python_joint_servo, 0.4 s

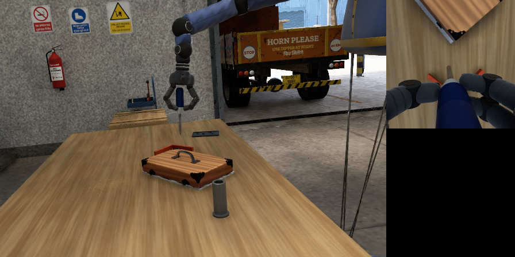R joints 84 34 -102 91 -66 -8 135, 840 -152 966, 12 10 -99, 98 17 13, 20, tips 0 -22 158, 15 20 160, -15 21 160. Torso joints 897. Base. Camera 542 1303 1222, 16 -96 -23, -99 -15 -8
arm.servo_j([1.462, 0.593, -1.782, 1.582, -1.146, -0.143, 2.355])
arm.gripper.move(0.020)
arm.move_thumb(0.000, -0.022, 0.158)
arm.move_index(0.015, 0.020, 0.160)
arm.move_middle(-0.015, 0.021, 0.160)
torso.move(0.897)
base.move(0.000, 0.000, 0.000)

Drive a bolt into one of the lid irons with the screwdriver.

arm.servo_j([1.469, 0.395, -1.813, 1.444, -1.257, -0.130, 2.357])
arm.gripper.move(0.005)
arm.move_thumb(0.000, -0.007, 0.150)
arm.move_index(0.015, 0.009, 0.155)
arm.move_middle(-0.015, 0.007, 0.152)
torso.move(0.903)
